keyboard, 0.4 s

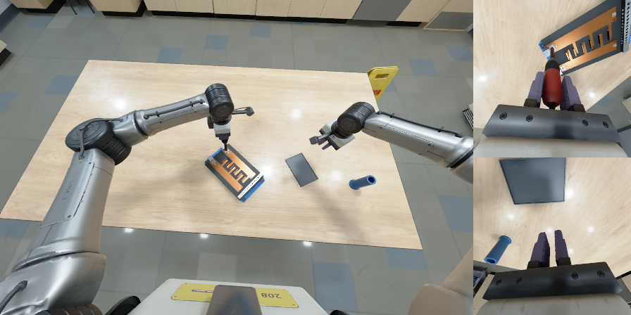R 358 574 284, 0 100 0, -52 0 86, 13. L -52 538 314, -1 100 -1, 10 0 -99, 29. Base. Camera 733, 0 93 36, 100 0 0

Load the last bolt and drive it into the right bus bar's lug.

L> f4 s1 x29
